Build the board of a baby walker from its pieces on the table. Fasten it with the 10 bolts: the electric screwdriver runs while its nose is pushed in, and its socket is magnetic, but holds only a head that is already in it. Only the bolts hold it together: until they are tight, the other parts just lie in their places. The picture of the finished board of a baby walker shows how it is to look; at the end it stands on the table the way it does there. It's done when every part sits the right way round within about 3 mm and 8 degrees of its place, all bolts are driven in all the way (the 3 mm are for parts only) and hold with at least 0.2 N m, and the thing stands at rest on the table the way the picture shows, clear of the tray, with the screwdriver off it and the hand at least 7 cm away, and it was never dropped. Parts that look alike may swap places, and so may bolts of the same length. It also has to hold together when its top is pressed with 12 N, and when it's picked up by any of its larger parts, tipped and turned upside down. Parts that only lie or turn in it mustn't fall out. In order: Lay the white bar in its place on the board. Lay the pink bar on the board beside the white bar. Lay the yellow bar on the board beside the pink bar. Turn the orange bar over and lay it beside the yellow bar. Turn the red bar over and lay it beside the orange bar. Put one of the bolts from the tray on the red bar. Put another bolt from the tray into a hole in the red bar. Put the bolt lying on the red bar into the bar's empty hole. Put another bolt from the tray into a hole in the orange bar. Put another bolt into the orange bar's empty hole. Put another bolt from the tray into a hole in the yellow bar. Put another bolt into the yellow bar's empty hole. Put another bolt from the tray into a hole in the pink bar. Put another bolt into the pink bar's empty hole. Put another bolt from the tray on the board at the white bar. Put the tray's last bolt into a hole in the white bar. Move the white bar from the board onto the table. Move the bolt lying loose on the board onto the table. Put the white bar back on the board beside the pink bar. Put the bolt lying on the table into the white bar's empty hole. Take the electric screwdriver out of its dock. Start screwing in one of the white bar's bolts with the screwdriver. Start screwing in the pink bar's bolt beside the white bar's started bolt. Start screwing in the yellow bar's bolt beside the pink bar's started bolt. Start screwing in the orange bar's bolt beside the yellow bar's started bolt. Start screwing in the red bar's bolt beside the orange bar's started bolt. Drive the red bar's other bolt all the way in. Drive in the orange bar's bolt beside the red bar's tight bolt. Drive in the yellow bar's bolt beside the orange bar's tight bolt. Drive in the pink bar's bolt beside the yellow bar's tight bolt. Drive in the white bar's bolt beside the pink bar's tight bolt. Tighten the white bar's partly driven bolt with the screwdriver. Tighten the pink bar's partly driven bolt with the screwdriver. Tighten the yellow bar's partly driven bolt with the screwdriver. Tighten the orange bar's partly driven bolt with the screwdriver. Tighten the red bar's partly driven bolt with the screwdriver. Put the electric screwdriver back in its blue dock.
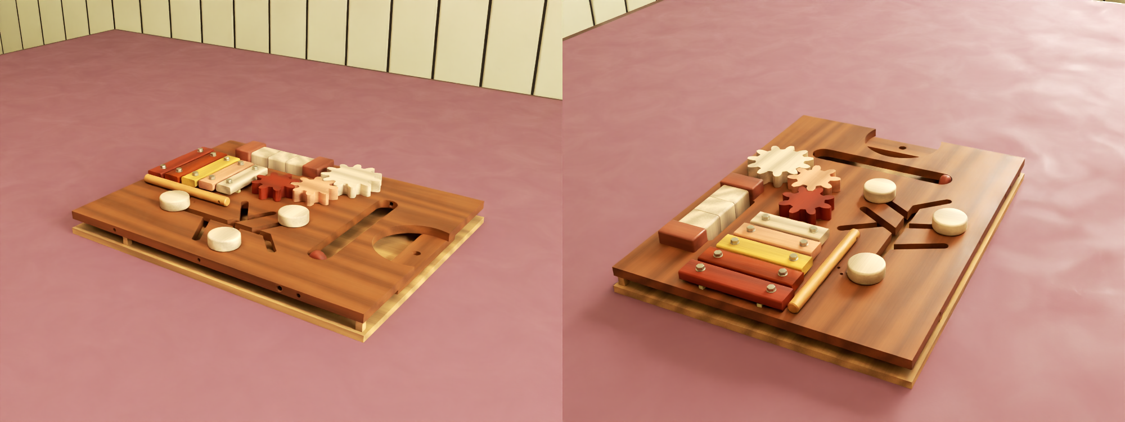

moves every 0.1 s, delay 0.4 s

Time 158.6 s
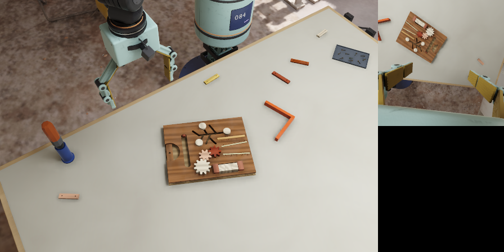C556 R464690413500600499416499446176e503544506

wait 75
R503501502
R510503507
R520505513500500500460
R531507519500499500460
R539509524500497500460
R544510527500496500460
R546511528501495500460
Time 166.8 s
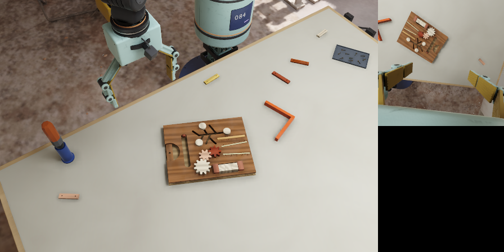C556 R467691415500600499416499446176e504543506

R546513528501494499460
R546514527501493499460
R546514528501492499460
R547513528501491498460
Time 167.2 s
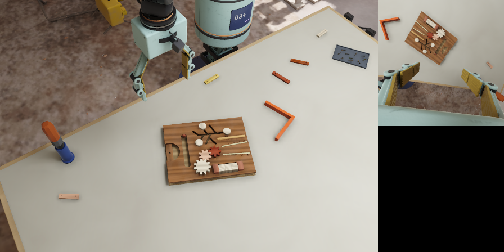C556 R480695423499600498418498443142e512537512

R546512528501491498460
R546511528501491498460
R546511528502491499469
R545510528502491499500
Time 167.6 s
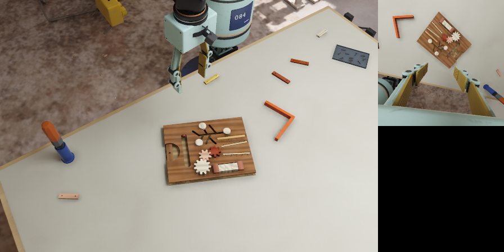C556 R502701436498600498425497434084e522532516

R545510528501491498500
R545511529501491498500
R545511530501492498500
R546513529501492498500
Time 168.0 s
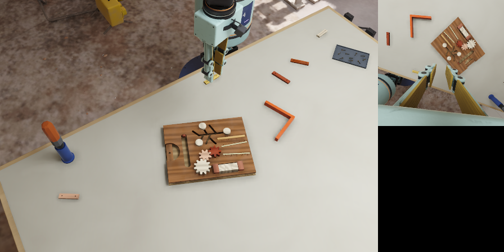C556 R521706448498600498434497425032e531528520

R547514528501491498500
R547514527501491498500
R548513527502491498500
R547512528502491498500
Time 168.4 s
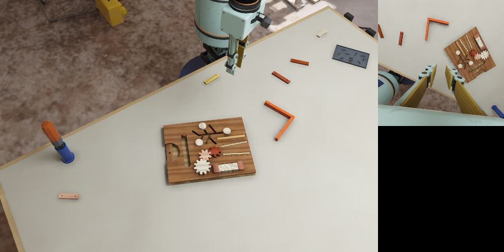C556 R540710460498600498443497418032e541526523

R546513529501491498500
R546513529501491498500
R546512529501491498500
R547511529502491497500
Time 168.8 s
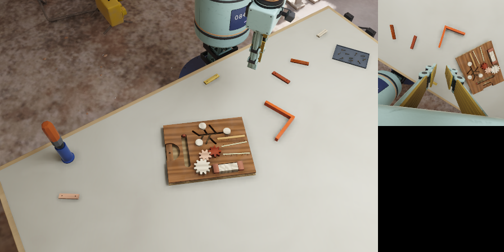C556 R560716471498600498454497411032e552526524

R547511529501491497500
R547512529501491498500
R547513529502491498500
R547513529502491498500
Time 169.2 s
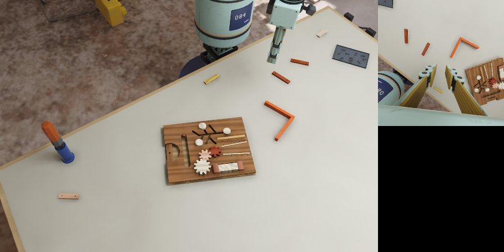C556 R579721483498600498466497406032e565527525

R547513529502492497500
R547512529501491497500
R547513527501491498500
R547513527502492498500
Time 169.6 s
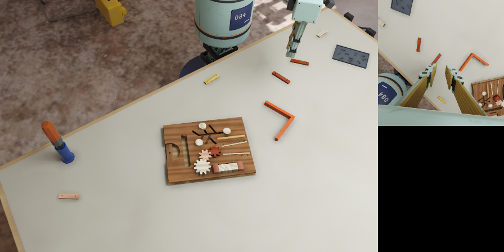C556 R598726496498600498479498402032e580529528

R547513527502492498500
R546512528502492498500
R547512530501492498500
R548512530501491498500
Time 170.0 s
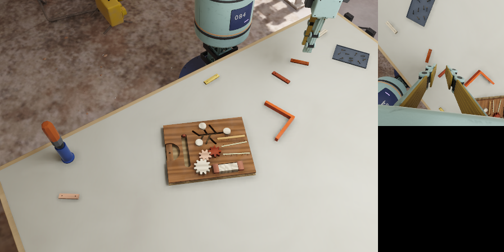C556 R617731507498600498491497400032e597532531

R548512530501491498500
R548513528502492498500
R547513529502493498500
R547514529502494498500
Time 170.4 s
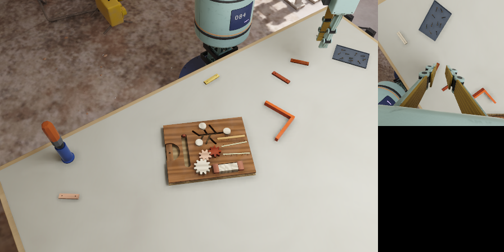C556 R636736519499600498504498400032e613537537

R546515528502495498500
R543516525501496498500
R536517521
R527518517
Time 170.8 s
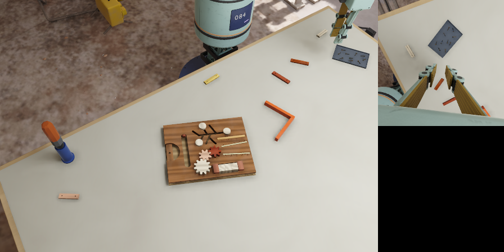C556 R655741531499600498515498401032e629542546

R518518510
R510515505502499498500
R505508501
R502503499501500498500
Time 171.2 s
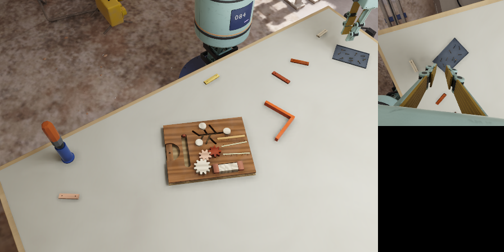C556 R669747540499600498519498402032e642549554

R501500500
hold
hold
hold
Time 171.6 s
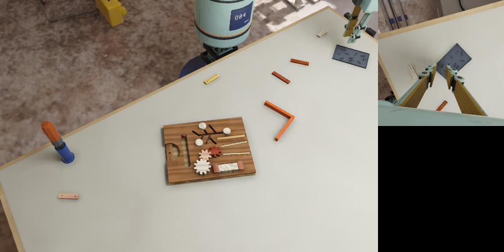C556 R674753543500600499520499402032e648554554

hold
hold
hold
hold
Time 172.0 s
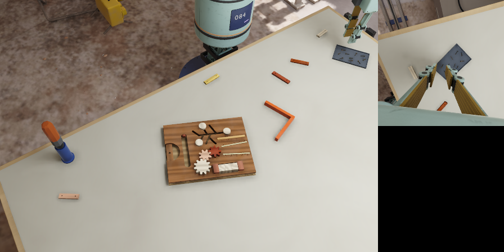C556 R675753543501600499520499402032e648554553

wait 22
R499495501
R497489503
R491492511500495500500
R485503522500489500500
R480512529500485500500
R478514531500483500500
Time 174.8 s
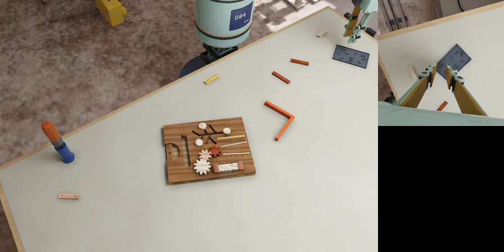C556 R675752543501600500520499402032e647553554

R479514529500482500500
R481514527500483501500
R482513525500484501500
R482513524500485501500
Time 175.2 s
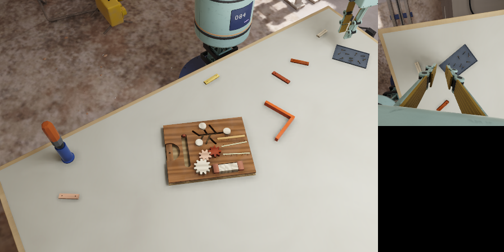C556 R669752551501600499532499405032e648552558

R484513522501487501500
R486513519501491500500
R491512513501495500500
R495512506
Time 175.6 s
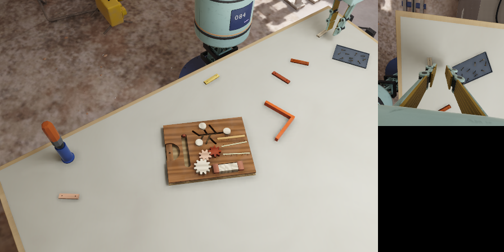C556 R661758562501600499554498416032e654556563

R499509501
hold
R500500500
hold
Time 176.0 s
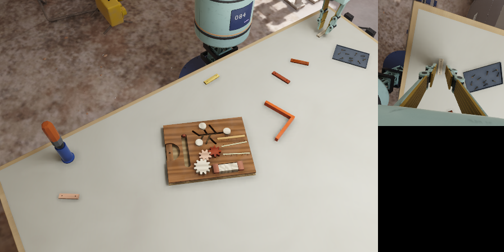C556 R655763570502600498566498425032e660561567

hold
hold
hold
hold
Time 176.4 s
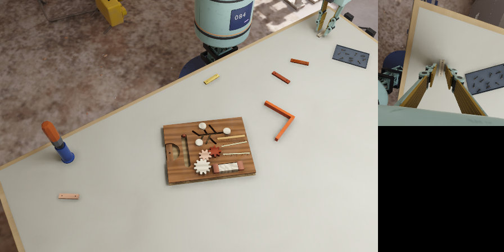C556 R655766570501600499566498425032e662563567

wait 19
R500500500500500500495
R501502500
R501505500
R500506499
R500506499
R500505499
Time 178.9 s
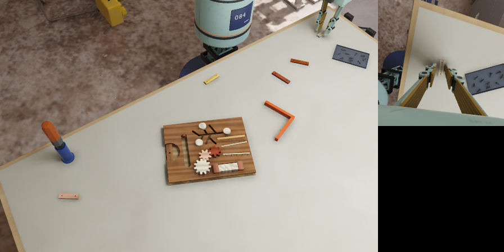C556 R655766570501600499566499425032e662563566

R500504500
R500502500
R500502500500500500473
hold
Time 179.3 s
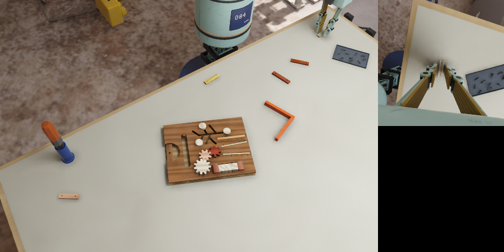C556 R655768570501600499566499425027e664566566

hold
hold
hold
hold
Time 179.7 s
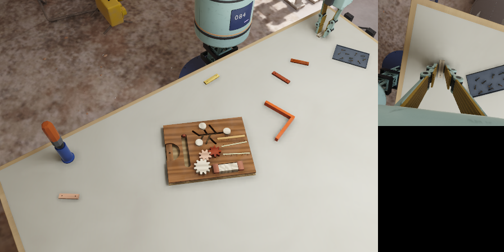C556 R655769570501600499566499425027e665567565

hold
hold
hold
hold
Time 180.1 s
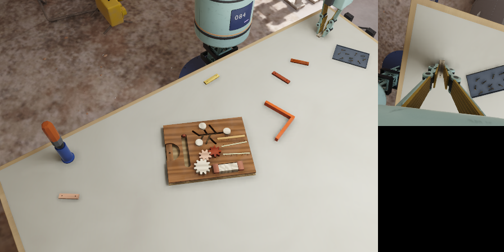C556 R655769570501600500566499425017e665567565

hold
hold
hold
hold
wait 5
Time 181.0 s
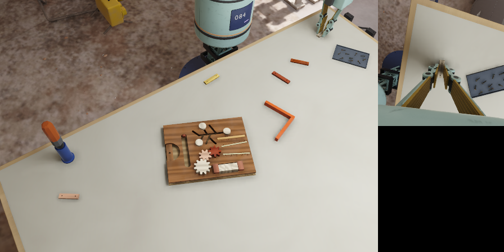C556 R655769570501600500566499425017e665567565

hold
hold
hold
hold
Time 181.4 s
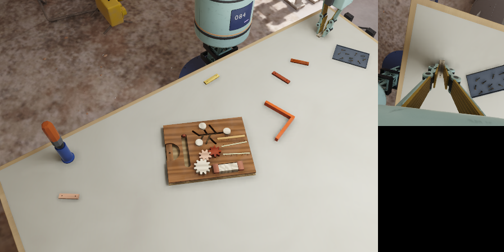C556 R655769570501600499566499425017e665567565

hold
hold
hold
hold
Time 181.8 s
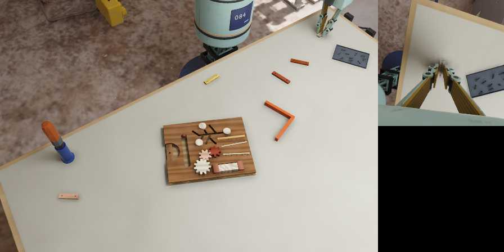C556 R655769570501600500566499425017e665567565

hold
hold
hold
hold
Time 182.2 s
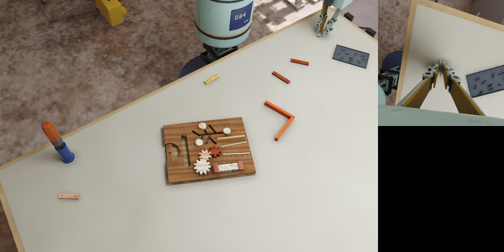C556 R655769570501600499566499425017e665567565

hold
hold
hold
hold
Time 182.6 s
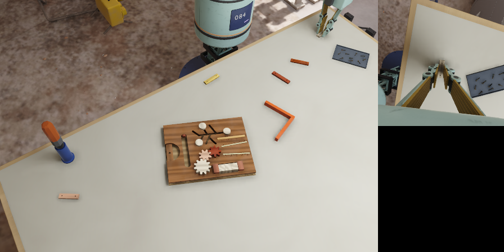C556 R655769570501600500566499425017e665567565

R501498500
R501492500
R503483499
R509473496
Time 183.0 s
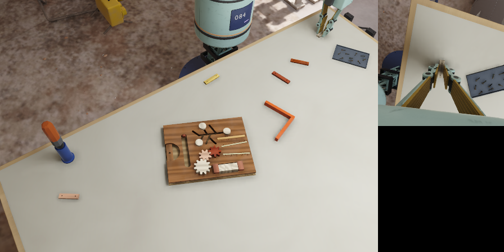C556 R655769570501600500566499425017e665567565

R514469495
R516469495
R515473495
R512477496
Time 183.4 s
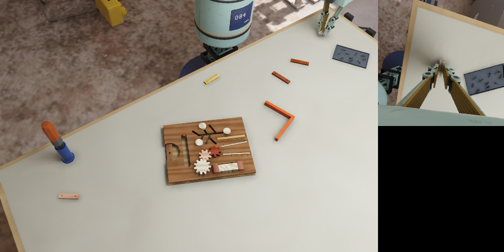C556 R656764569502600499566498425017e662563566

R510483497
R507489498
R505493498
hold
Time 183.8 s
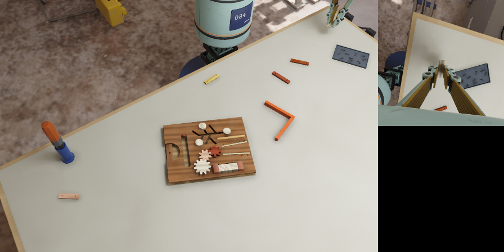C556 R662752567501600499566499425017e651551569

hold
hold
hold
hold
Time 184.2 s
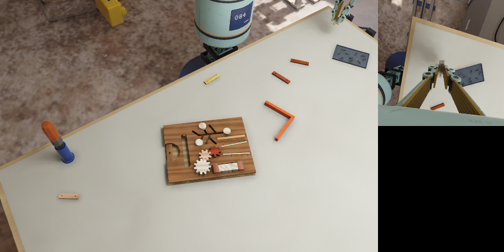C556 R665747567501600500566499425017e646547571

hold
B500497500
B500493500
B500487500
B500482500
B500477500
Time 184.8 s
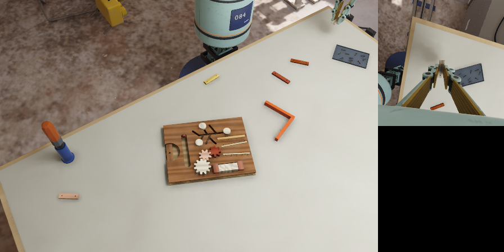C556 R665747567501600500566499425017e646546571

B500472500
B500467500
B500463500
B500459500
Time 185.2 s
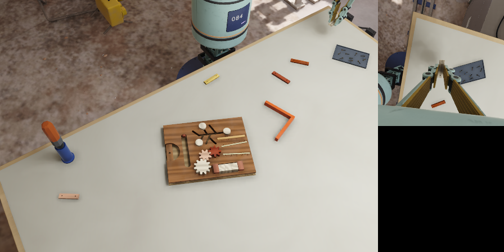C556 R660747563501600500566499425017e642546568

B500454500
B500450500
B500446500
B500443501
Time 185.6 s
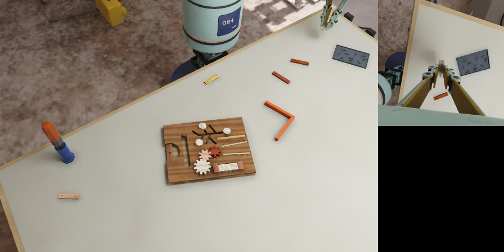C556 R650747557501600500566499425017e631546561

B500440501
B500437500
B500434500
B500431500
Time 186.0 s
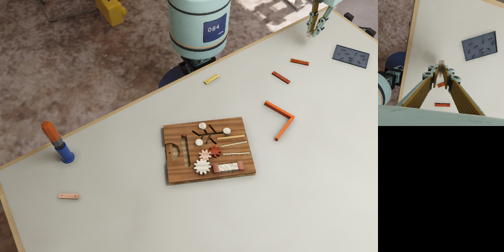C556 R633747546501600500566499425017e614546550

B500429500
B500428500
B500427500
B500426501
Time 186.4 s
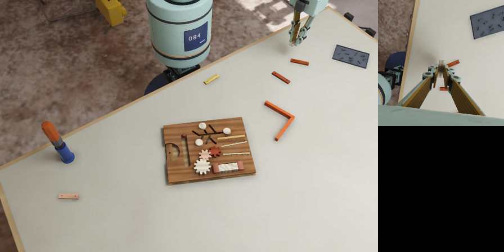C556 R609747530501600500566499425017e593546536

B500425500
B500425500
B500425500
B500426501
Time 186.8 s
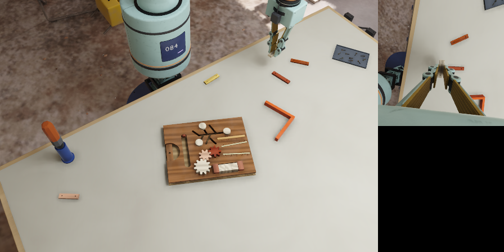C556 R584747514501600500566499425017e568546520

B500427501
B500428500
B500429500
B500431500
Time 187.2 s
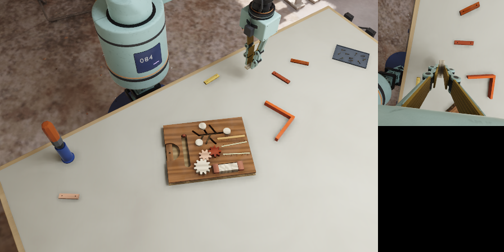C556 R558747497501600500566499425017e542546503

B500433500
B500436500
B500439500
B499442500
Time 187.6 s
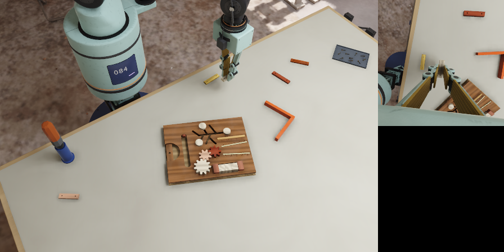C556 R533747481501600500566499425017e518546487

B499446500
B500449500
B501453500
B500457500
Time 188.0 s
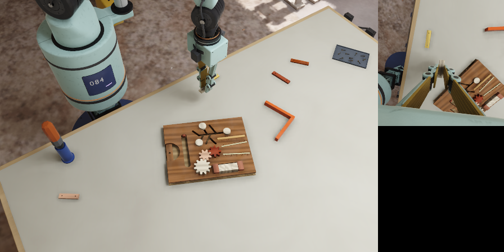C556 R512747467501600500566499425017e495546472

B499462501
B500467501
B500471500
B500476499
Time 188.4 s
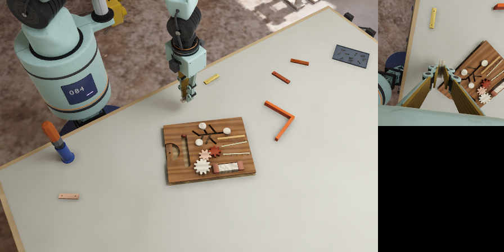C556 R494747456501600500566499425017e478546461

B500481500
B500486500
B500491500
hold
